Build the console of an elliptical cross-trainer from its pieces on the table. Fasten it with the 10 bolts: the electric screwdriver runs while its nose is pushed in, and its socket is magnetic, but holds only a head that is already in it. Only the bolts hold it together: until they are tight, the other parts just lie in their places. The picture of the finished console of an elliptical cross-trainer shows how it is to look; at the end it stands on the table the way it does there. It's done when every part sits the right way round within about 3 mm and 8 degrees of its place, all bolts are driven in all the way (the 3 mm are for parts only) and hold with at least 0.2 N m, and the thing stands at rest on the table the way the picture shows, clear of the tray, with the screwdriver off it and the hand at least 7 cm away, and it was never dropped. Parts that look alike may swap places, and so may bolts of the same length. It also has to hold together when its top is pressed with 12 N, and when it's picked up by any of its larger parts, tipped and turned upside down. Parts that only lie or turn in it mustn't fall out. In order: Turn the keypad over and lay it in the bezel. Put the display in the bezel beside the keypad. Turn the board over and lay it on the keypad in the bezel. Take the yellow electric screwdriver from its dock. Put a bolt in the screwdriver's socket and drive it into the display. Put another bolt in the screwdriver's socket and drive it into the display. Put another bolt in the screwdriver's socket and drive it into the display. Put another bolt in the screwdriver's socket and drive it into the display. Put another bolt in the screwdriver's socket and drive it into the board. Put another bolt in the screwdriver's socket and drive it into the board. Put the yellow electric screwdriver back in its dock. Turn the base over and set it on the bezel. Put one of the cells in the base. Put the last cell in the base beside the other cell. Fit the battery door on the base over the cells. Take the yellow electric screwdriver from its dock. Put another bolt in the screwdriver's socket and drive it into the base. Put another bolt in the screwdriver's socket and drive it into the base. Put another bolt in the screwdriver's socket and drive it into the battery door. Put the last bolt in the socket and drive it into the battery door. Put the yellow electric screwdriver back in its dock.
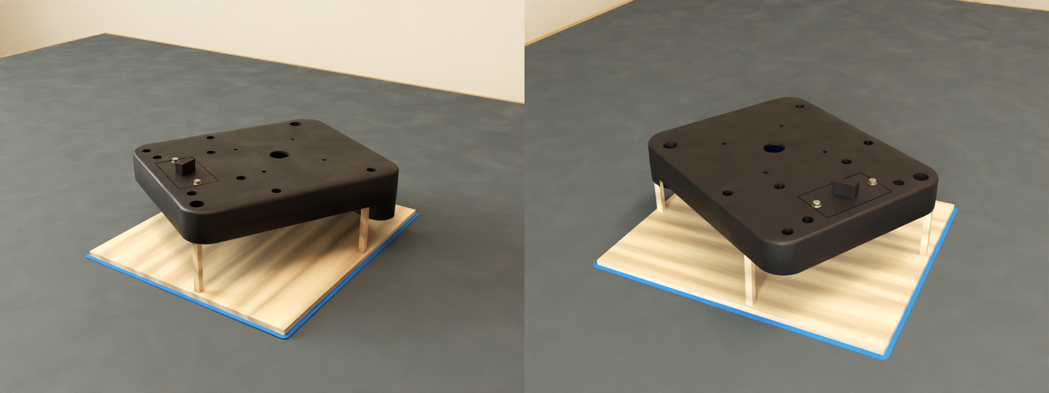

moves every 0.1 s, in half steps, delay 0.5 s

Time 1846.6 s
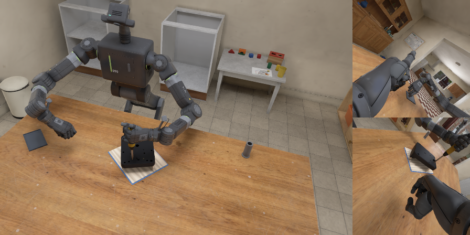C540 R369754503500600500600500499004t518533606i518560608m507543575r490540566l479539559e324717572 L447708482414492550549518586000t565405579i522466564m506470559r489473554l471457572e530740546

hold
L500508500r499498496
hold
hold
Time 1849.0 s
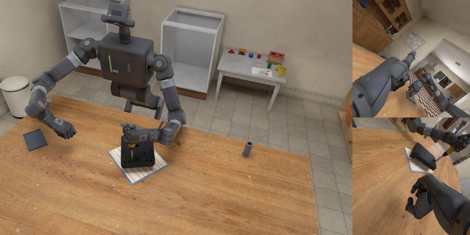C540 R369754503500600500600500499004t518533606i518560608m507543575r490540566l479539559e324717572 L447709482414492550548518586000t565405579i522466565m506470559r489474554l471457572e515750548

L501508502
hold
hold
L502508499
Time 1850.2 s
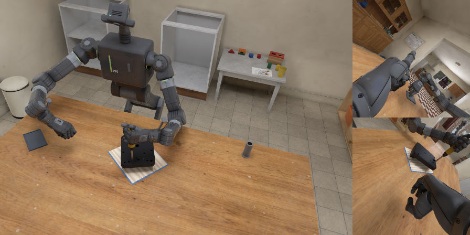C540 R369754503500600500600500499004t518533606i518560608m507543575r490540566l479539559e324717572 L447709482414492550548518586000t565405579i522466565m506470559r489474554l471457572e515750549

hold
hold
hold
Le476514505
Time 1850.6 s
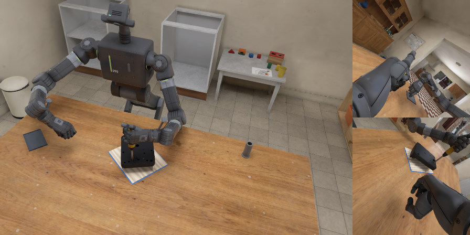C540 R369754503500600500600500499004t518533606i518560608m507543575r490540566l479539559e324717572 L446709482414492550548518586000t565405579i522466565m506470559r489474554l471457572e515751549

hold
hold
hold
L502508499
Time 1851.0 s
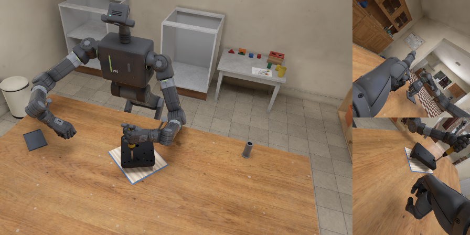C540 R369754503500600500600500499004t518533606i518560608m507543575r490540566l479539559e324717572 L446709482414492550548518586000t565405579i522466565m506470559r489474554l471457572e515750549

hold
hold
hold
hold
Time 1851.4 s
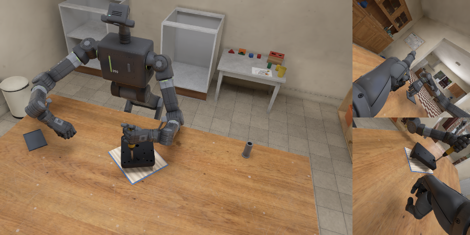C540 R369754503500600500600500499004t518533606i518560608m507543575r490540566l479539559e324717572 L446709482414492550548518586000t565405579i522466565m506470559r489474554l471457572e512752549

hold
hold
hold
hold
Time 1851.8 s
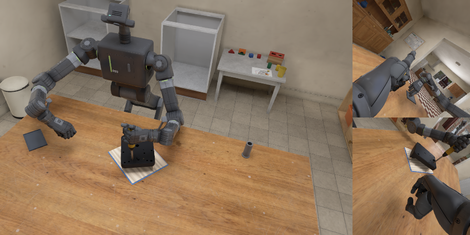C540 R369754503500600500600500499004t518533606i518560608m507543575r490540566l479539559e324717572 L446709482414492550548518586000t565405579i522466565m506470559r489474554l471457572e512752548

hold
hold
hold
hold
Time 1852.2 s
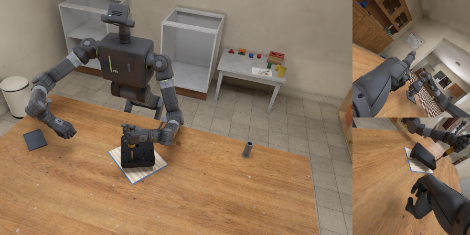C540 R369754503500600500600500499004t518533606i518560608m507543575r490540566l479539559e324717572 L446709482414492550548518586000t565405579i522466565m506470559r489474554l471457572e512752548

hold
hold
hold
hold
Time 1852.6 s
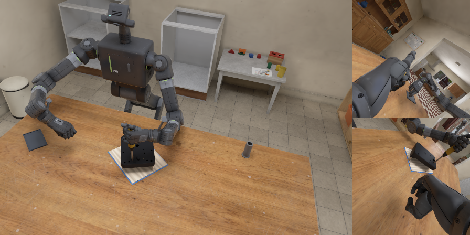C540 R369754503500600500600500499004t518533606i518560608m507543575r490540566l479539559e324717572 L446709482414492550548518586000t565405579i522466565m506470559r489474554l471457572e512752548

hold
hold
hold
hold
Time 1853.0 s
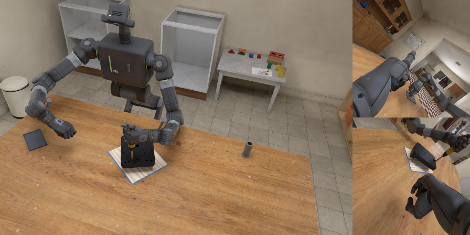C540 R369754503500600500600500499004t518533606i518560608m507543575r490540566l479539559e324717572 L446709482414492550548518586000t565405579i522466565m506470559r489474554l471457572e512752548

hold
hold
hold
hold
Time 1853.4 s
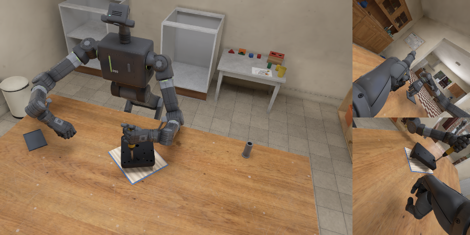C540 R369754503500600500600500499004t518533606i518560608m507543575r490540566l479539559e324717572 L446709482414492550548518586000t565405579i522466565m506470559r489474554l471457572e512752548

hold
hold
L502484501i500498499m499498500r500498500
L504446499
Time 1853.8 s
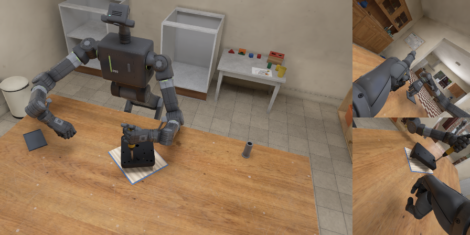C540 R369754503500600500600500499004t518533606i518560608m507543575r490540566l479539559e324717572 L446709482414492550548518586000t565405579i522466565m506470559r489474554l471457572e512752548

L504418499i500499497m500497498r499498495
L502406501
R497488511500504500500 L498428507m500497498
R489478520500510500500 L498450507
R480458533500520500500 L497468505
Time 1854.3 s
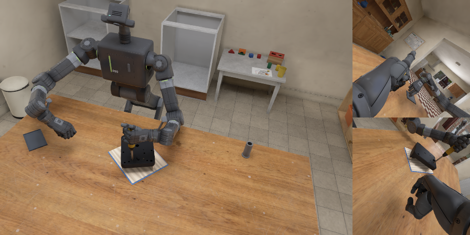C540 R369754503500600500600500499004t518533606i518560608m507543575r490540566l479539559e324717572 L447708482414492550548517586000t565405579i522466565m505470559r489474555l471457572e513751547

R472442546500528500500 L499474502
R465428558500534500500 L499480502
R458422564500536500500 L499488504
R456420565500538500500
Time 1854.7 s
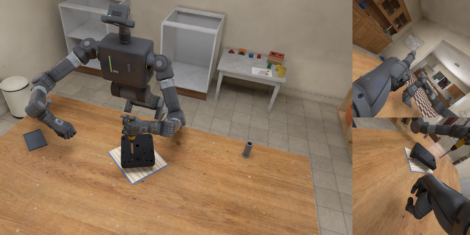C540 R369753504500600500600500497004t518533606i518560608m507543575r490540566l479539559e322717573 L447693482414491550548517586000t565405579i521466565m506470559r489474554l471457572e514746542

R456420565500538500500e451454581
R456418565499540498500
R456416565499540498500
R460420564502538499500
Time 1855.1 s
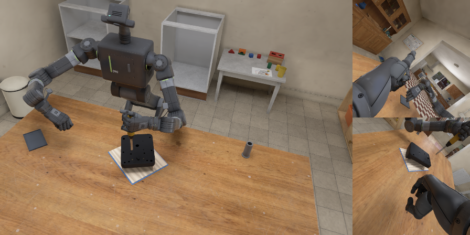C540 R363742512499600500598500478004t518533606i518560608m507543575r490540566l479539559e312713586 L447689482414490550548517586000t565405579i521466565m506470559r489474554l471457572e515745540

R463424559502534499500
R469434551502530499500
R473444543500526500500
R479456535500522500500
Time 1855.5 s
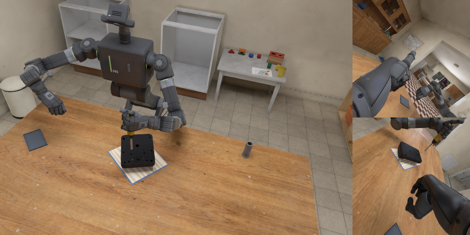C540 R355727525500600499589500454004t518533606i518560608m507543575r490540566l479539559e304704602 L447689482414490550548517586000t565405579i521466565m506470559r489474554l471457572e515745541

R485466527500516500500
R492478517
R496488509502504499500
hold
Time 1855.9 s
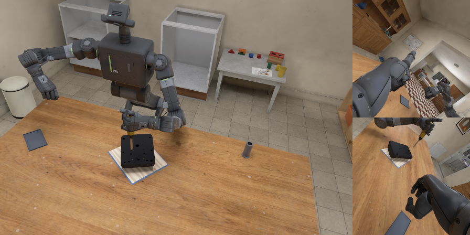C540 R348713535500600499576500435004t518533606i518560608m507543575r490540566l479539559e300696614 L446689482414490550548517586000t565405579i521466565m506470559r489474554l471457572e514745541

hold
hold
hold
hold
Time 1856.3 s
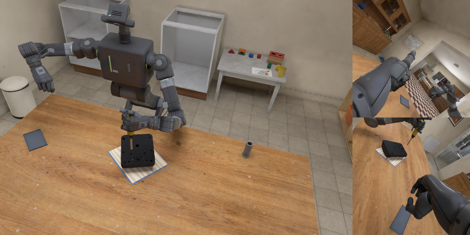C540 R345707540500600499570500428004t518533606i518560608m507543575r490540566l479539559e300693619 L446689482414490550548517586000t565405579i521466565m506470559r489474554l471457572e514745541

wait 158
B500501500
B500509500
B500523500
B500533500
B499531500
B499520500
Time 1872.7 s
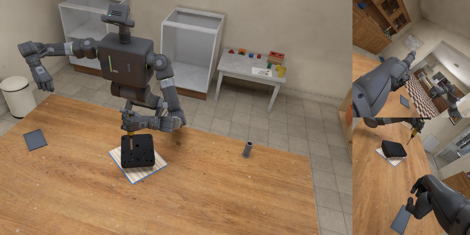C540 R345707540500600500569500428004t518533606i518560608m507543575r490540566l479539559e300693619 L446689482414490550548517586000t565405579i521466565m506470559r489474554l471457572e515745541

hold
hold
hold
hold
